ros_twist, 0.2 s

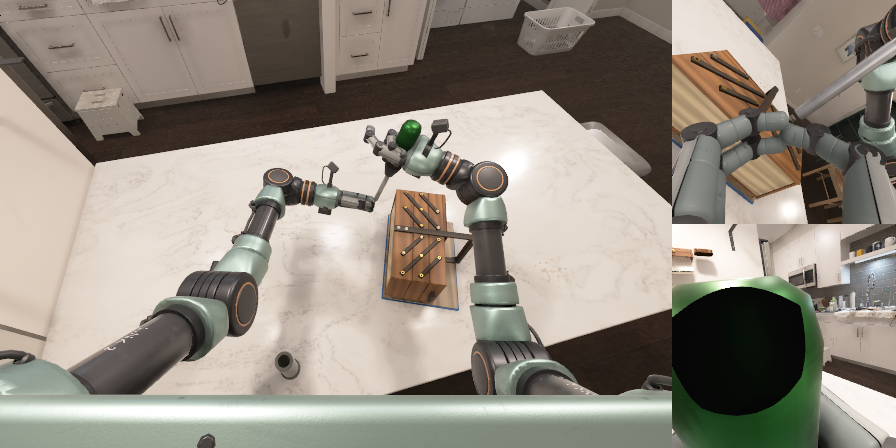R 592 -62 413, 44 88 17, 90 -43 -7, 0, tips 0 7 136, 12 -31 59, -12 -31 61. L 557 -94 223, -10 -98 -16, -68 -5 73, 0, tips 0 5 128, 12 -4 129, -12 -5 130. Base. Head 0 56. Camera 126 -1 785, 56 0 -83, 0 -100 0

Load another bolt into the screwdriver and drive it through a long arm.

right_twist: {linear: {x: 0.000, y: 0.000, z: 0.000}, angular: {x: 0.00, y: 0.00, z: 0.00}}
right_gripper: {position: 0.000}
right_thumb: {thumb_x: 0.000, thumb_y: 0.000, thumb_z: 0.000}
right_index: {index_x: 0.000, index_y: 0.000, index_z: 0.000}
right_middle: {middle_x: 0.000, middle_y: 0.000, middle_z: 0.000}
left_twist: {linear: {x: -0.001, y: -0.002, z: 0.012}, angular: {x: 0.00, y: 0.00, z: 0.00}}
left_gripper: {position: 0.000}
left_thumb: {thumb_x: 0.000, thumb_y: 0.000, thumb_z: 0.000}
left_index: {index_x: 0.000, index_y: 0.000, index_z: 0.000}
left_middle: {middle_x: 0.000, middle_y: 0.000, middle_z: 0.000}
cmd_vel: {linear: {x: 0.000, y: 0.000}, angular: {z: 0.00}}
head: {pan: 0.00, tilt: 0.00}
